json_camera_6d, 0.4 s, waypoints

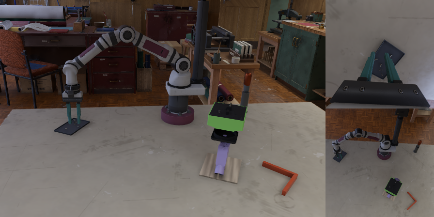R -404 58 1385, -3 95 32, -99 1 -11, 28. Camera 674, 3 -91 -40
{"arm": {"position": [-0.404, 0.058, 1.385], "rotation": [0.108, 0.320, -0.941, -0.994, 0.007, -0.112], "gripper": 0.028}}

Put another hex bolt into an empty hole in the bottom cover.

{"arm": {"position": [-0.420, 0.054, 1.430], "rotation": [0.027, 0.406, -0.913, -0.999, -0.027, -0.042], "gripper": 0.030}}
